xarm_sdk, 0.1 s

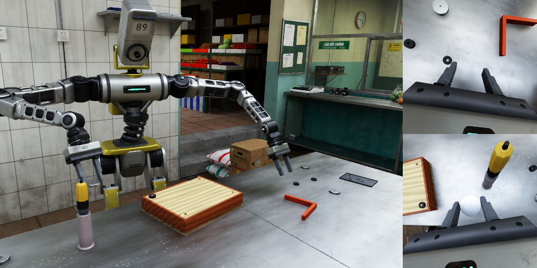R 440 -247 176, 47 18 -86, 35 -94 -1, 47. L 435 581 77, 48 13 -87, 27 -96 0, 59. Base. Camera 1467 -370 587, -86 44 -25, 45 89 2
right.set_servo_cartesian([440.5, -247.0, 175.5, -179.5, -30.3, 20.0])
right.set_gripper_position(363)
left.set_servo_cartesian([435.2, 581.1, 76.8, 179.9, -30.1, 15.6])
left.set_gripper_position(452)
base.move(0.0, 0.0, 0.0)

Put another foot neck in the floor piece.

right.set_servo_cartesian([440.6, -246.9, 175.5, -179.5, -30.3, 20.0])
right.set_gripper_position(288)
left.set_servo_cartesian([436.9, 630.1, 71.9, 180.4, -30.0, 17.4])
